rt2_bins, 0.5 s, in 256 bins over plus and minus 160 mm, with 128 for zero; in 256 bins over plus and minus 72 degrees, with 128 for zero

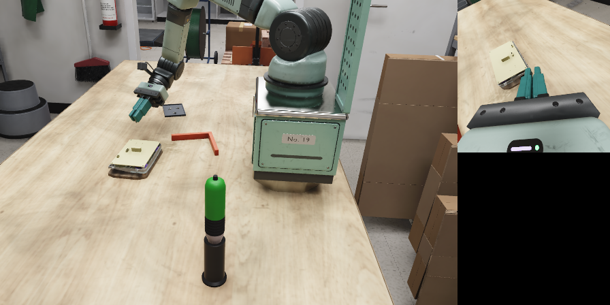R 467 -153 85, 36 79 -49, 90 -43 -3, 6. Camera 110 936 563, 5 -88 -47, -100 -7 3

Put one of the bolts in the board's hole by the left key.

0 127 169 117 149 117 138 255
